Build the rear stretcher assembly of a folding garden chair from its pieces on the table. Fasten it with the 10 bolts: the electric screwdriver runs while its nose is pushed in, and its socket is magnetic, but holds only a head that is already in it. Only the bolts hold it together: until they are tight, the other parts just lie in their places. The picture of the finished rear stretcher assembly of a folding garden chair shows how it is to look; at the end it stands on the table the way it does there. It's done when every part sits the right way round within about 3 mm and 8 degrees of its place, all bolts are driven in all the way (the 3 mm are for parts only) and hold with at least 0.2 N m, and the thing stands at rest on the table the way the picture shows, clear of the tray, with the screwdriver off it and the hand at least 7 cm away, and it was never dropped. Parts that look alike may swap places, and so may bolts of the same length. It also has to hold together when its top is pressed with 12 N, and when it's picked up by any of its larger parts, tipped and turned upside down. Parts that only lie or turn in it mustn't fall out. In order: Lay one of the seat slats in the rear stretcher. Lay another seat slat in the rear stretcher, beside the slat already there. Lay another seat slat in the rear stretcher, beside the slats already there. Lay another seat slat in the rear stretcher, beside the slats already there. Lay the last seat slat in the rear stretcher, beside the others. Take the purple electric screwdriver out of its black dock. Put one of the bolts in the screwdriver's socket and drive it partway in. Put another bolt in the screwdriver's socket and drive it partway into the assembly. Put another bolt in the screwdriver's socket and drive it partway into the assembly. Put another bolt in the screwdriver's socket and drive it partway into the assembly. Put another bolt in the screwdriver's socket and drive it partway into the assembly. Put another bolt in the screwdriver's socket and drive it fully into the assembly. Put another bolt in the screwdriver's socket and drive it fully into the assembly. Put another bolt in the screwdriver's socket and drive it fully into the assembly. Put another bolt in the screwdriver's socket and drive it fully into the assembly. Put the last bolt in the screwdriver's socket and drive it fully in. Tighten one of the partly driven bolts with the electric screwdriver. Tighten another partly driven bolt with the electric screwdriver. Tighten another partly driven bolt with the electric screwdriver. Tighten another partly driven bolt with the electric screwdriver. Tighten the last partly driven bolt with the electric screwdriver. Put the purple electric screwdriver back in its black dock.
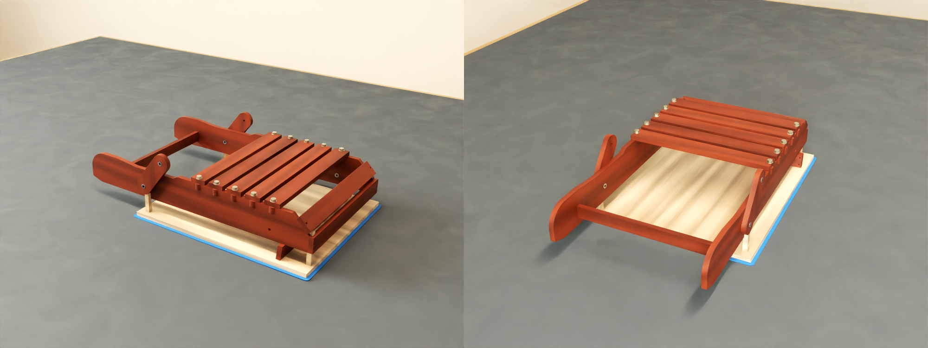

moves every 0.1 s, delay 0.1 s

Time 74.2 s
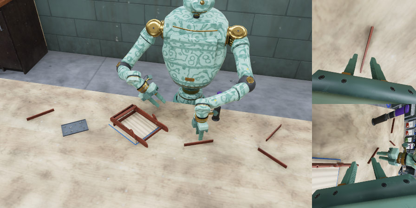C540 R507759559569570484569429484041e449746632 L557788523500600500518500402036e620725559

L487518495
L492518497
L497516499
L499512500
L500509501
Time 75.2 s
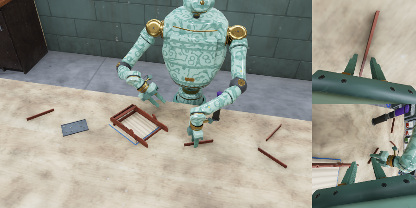C540 R507759559569570484568429484041e449746632 L552799521500600500518500402035e610729562

hold
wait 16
L500499500
L500491501
L499479501
R501499501 L496471504501497502500
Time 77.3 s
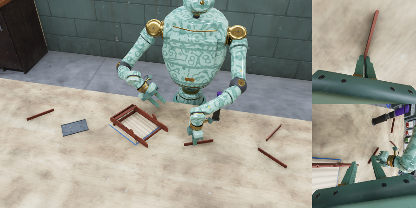C540 R507759559569570484568429483041e449746632 L552798521500600500518500402005e610729562

L490467509502492505500
L480469516504483511500
L468476524508474517500
L461480528512469519500
L459481529514469520500
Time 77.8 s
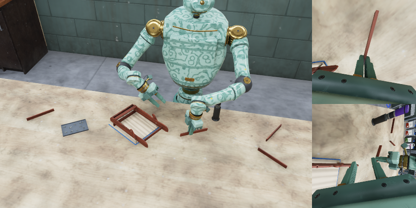C540 R508759560569570484568429484041e449746632 L543782527484599503541510409005e616726560

L460480529516469520500
L462480528519470519500
L462479527521472518500
L463480526522475517500
L470483522519480514500
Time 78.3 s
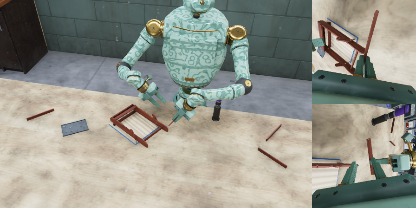C540 R508759560569570484568429484041e449746632 L522772542447584512571552453005e618732563

L479487516514486510500
L488492509509492506500
L495497504
hold
hold
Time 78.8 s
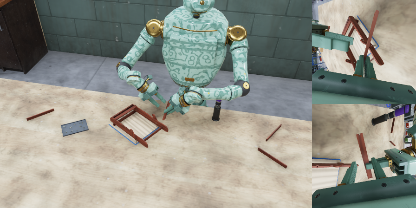C540 R508759560569570484568429484041e449746632 L512766549432571516569570484005e617736566

hold
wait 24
R501501500500500500494
R507506500
R513511500500500500490
R515512500
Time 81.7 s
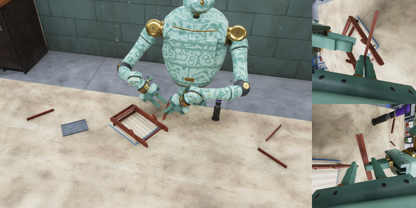C540 R509760559569570484568429484041e450747632 L512766549432571516569570483005e617736566

R514510500
R509507500
R505504500
R503502500
R502501500
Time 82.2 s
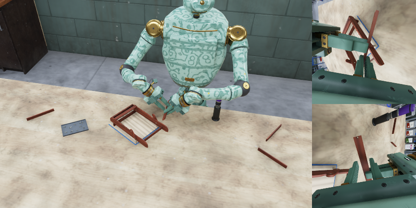C540 R515766559569570484568429483031e454750632 L512766549432571516569570483005e617736566

hold
hold
R500500501500500500482
hold
hold
hold
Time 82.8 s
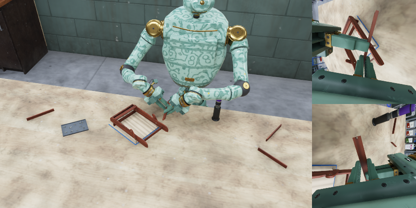C540 R515766559569570484568429484018e454751632 L512766549432571516569570483005e617737566

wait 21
L501499500500500500531
hold
hold
L500500501
hold
L505494500
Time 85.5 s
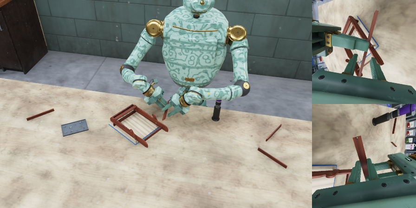C540 R515766559569570484569429483018e454751632 L512766549432571516569570483036e617736566

L514485498
R495499502 L524484494497502500500
R486500504 L532489490494505499500
R477501505503501503500e489494505 L538496486490510497500
R472502505507503509500 L543503483486514496500
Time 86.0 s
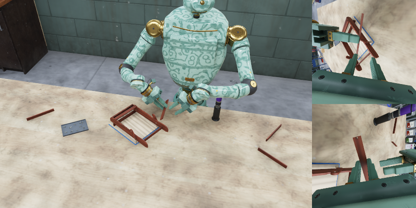C540 R511766560569571484569429483018e452750633 L524760546433573515569568475036e625733564

R465505506512507516500 L546508482485517496500
R456507508518511523500 L547510482485518495500
R450508509519513528500e478464484 L548511482485518495500
R448508508518514530500 L549510482486518495500
R447507507516516531500 L548510482487519494500
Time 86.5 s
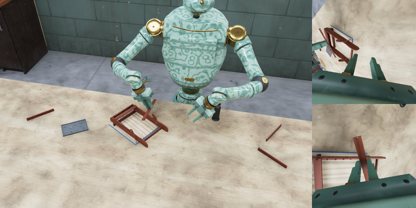C540 R488770564535594497583468454018e441737629 L549765536444582513559551437036e640729566

R446505507514516532500 L546510481487519494500
R452505507511514530500e495479485 L545510481487519494500
R461507506508512525500 L546510481488519494500
R476511504504507516500 L547510481489520494500
R490514501501503507500 L548510481489520494500
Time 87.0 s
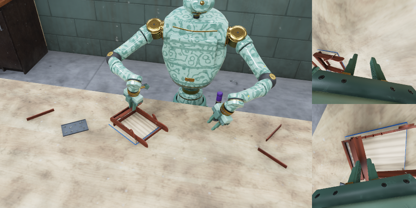C540 R463773567486598515570521432018e436723622 L574770526457590510535527410036e650726569

R498512501 L548510481489520494500
L548510481490520494500
L548509482491521493500
L547508483491521493500
L546508482491521493500
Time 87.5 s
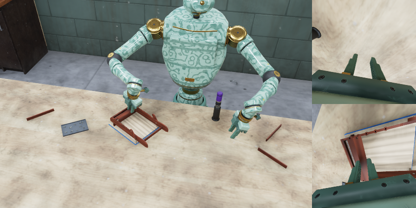C540 R462777567483597516569523431018e437725622 L598776516469595508503510401036e656724571

L546509482492521493500
L546509482493521493500
L547508483494522493500
L547508483494522493500
L547508482495522492500
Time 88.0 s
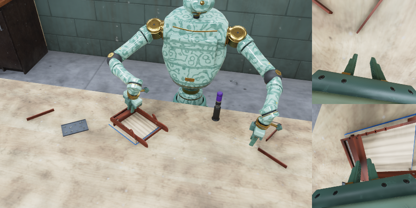C540 R462777567483597516569523431018e437725622 L627781506485599505459498409036e658723572

R500500500 L547507482495521492500
L545507482496521492500
L538506485497518493500
L527504488497513495500
L516502493498507497500
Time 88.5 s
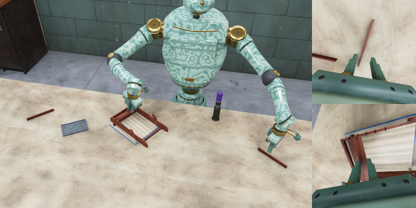C540 R462777567483597516569523431018e437725622 L650785497498600503428500430036e654721568

hold
L500500499
L499500500499500499500
hold
hold
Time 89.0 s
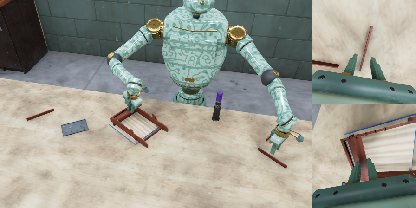C540 R462777567483597516569523431018e437725622 L652785496500600501426501433036e653721567

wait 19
R500500501
R499505502
R498510504
R498511504
R499509503500499500500
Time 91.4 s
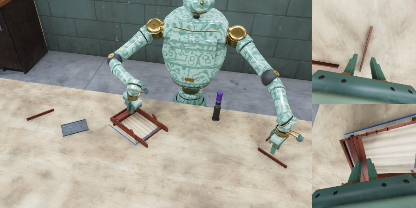C540 R461780568483597516569523431018e437726623 L652785496501600501426501433036e653721567

R500506502
R500504501
R500503501
R500502501
hold
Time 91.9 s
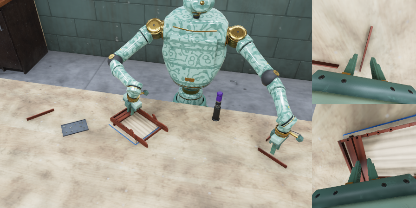C540 R461783569483597516569523432018e438728624 L652785496501600501426501433036e653721567

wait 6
R500501501
R499501501
hold
L500499500
hold
hold
hold
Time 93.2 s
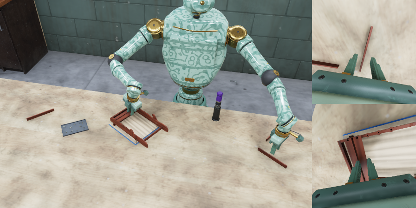C540 R461784569483597516569523432018e438728624 L652785496501600501426501433036e653721567

hold
R500501501500500501514
R500501501500500501503
hold
R500499500500500500497
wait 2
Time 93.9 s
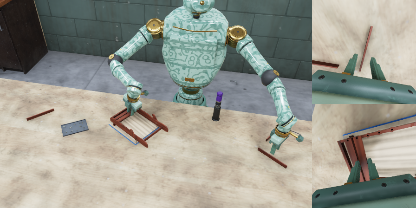C540 R461784569482597516569524432028e438728624 L652785496501600501426501433036e653721567

R500499501
R500496501
R500491500
R500485500500500500506
R500481501500500500505e497491498
